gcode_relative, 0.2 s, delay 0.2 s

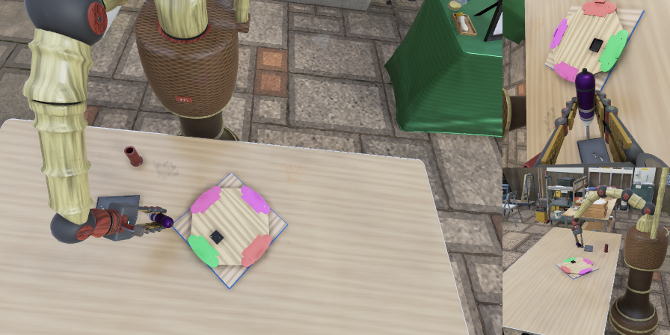R 649 -5 124, -32 39 -86, 91 -11 -39, 34. Base. Camera 858 241 959, -45 4 -89, -7 99 8

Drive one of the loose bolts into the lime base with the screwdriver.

G91 G1 X2.9 Y42.6 Z13.8 A5.2 B-2.8 C-0.3 S20.5
